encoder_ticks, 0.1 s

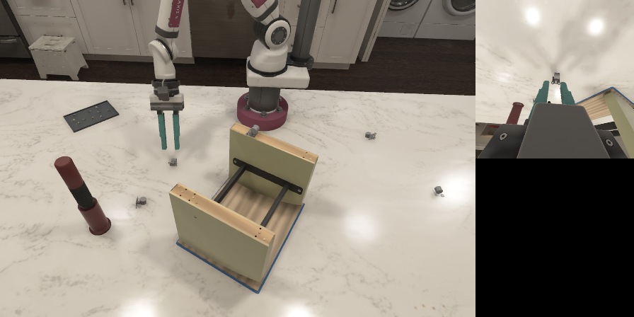R joints 67 31 131 62 29 38, 220 -266 57, 42 2 -91, -5 100 1, 23. Camera 796 -96 610, -69 2 -72, -1 100 4
2806,2396,3537,2750,2377,2483,23

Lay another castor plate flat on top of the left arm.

2793,2436,3542,2875,2354,2390,23
